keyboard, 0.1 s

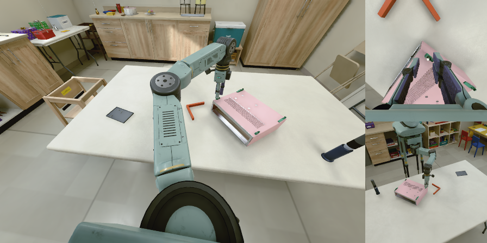R 210 431 596, 9 100 -3, 43 -1 90, 30. Base. Camera 573, 0 75 66, 100 0 0

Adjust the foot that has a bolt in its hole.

> d1 e7 z3
